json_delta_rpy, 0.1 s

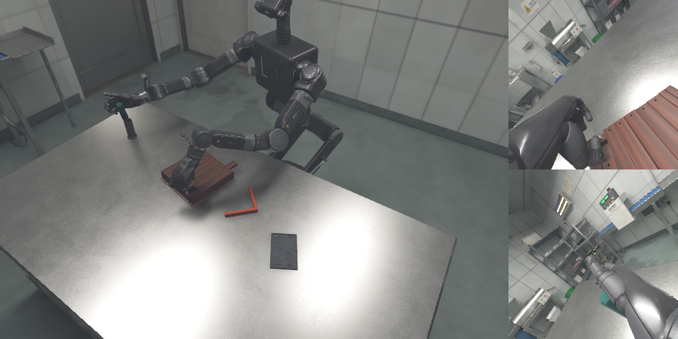R 782 -277 201, 85 50 -14, 51 -86 0, 0, tips 64 96 80, 23 81 104, 5 84 111, -13 78 106, -32 68 91. L 701 222 80, 0 1 -100, -99 -15 -1, 17, tips 17 -24 106, 17 -69 108, 6 -44 74, -10 -40 66, -21 -39 59. Base. Camera 1043 1159 1059, -43 -59 -68, -81 59 1

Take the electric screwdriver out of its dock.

{"right": {"position": {"x": -0.6, "y": 2.3, "z": -2.6}, "rotation": {"roll": -0.6, "pitch": 0.0, "yaw": 0.3}}}
